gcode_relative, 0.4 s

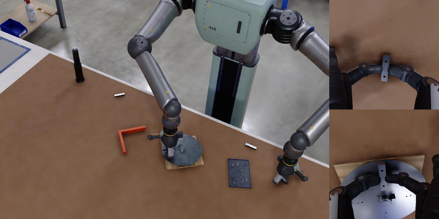R 512 -48 25, -7 -6 -100, -77 -63 10, 5, tips 0 -14 129, 23 87 141, 0 8 130, -23 94 137. L 382 455 2, -9 4 -100, 90 -43 -10, 7, tips 0 15 129, 23 -90 139, 0 -10 130, -23 -91 139. Base. Camera 1501 451 1477, -60 -32 -73, -49 87 2

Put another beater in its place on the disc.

T1 G91 G1 X0.0 Y0.0 Z0.0 A0.0 B0.0 C0.0 S6.9
T1 M100 (thumb) 0.0 -3.5 1.1
T1 M100 (middle) 0.0 4.4 1.6
T2 G91 G1 X0.0 Y0.0 Z0.0 A0.0 B0.0 C0.0 S0.0
T2 M100 (ring) 0.0 2.7 2.2
